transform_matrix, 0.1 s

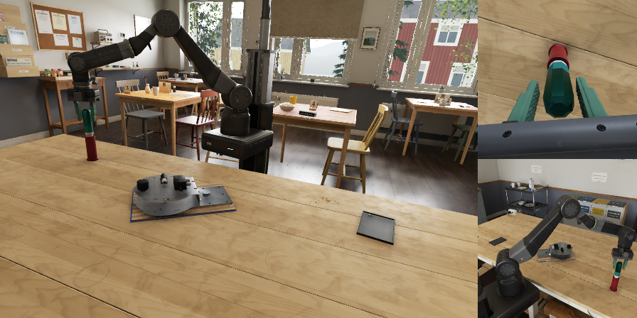R 570 -409 946, -2 -1 -100, -55 83 0, 46. Base. Camera 1221 768 1227, -80 -50 -34, -55 83 5
matrix: -0.834 -0.551 -0.016 0.570 -0.551 0.834 -0.011 -0.409 0.020 0.000 -1.000 0.946; gripper: 0.046
base: 0.000 0.000 0.000

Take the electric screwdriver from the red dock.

matrix: -0.835 -0.551 -0.015 0.569 -0.551 0.835 -0.012 -0.408 0.019 -0.002 -1.000 0.923
